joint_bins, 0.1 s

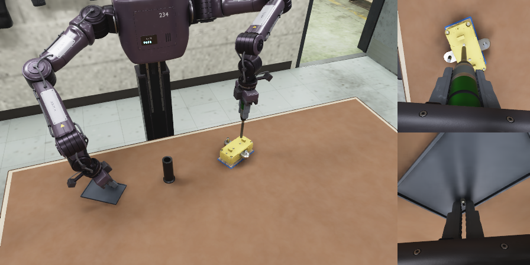R joints 66 50 -93 68 -64 19 -2, 478 -286 779, -13 40 -91, -95 -32 0, 5. L joints 113 54 -119 109 -75 10 53, 457 255 977, 0 -3 -100, 100 0 0, 29. Torso joints 759. Base. Camera 1359 -214 1736, -72 23 -65, 31 95 -1

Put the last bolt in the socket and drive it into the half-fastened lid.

129 127 128 125 127 129 127 18 128 128 128 128 128 128 128 0 128 128 128 128
